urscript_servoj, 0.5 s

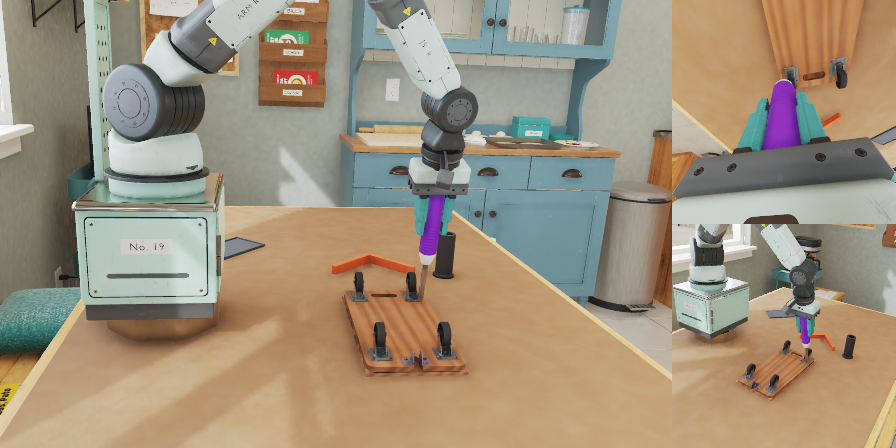R joints 31 44 35 109 -16 34 -79, 468 -18 176, 2 24 -97, -100 3 -1, 32. Camera 144 -1026 453, 14 95 -26, 99 -14 4
servoj([0.5452, 0.7653, 0.6084, 1.8943, -0.2832, 0.5926, -1.3847])
rq_move(169)

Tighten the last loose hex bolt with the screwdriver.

servoj([0.5140, 0.8343, 0.6040, 1.7629, -0.2728, 0.7431, -1.3962])
rq_move(254)
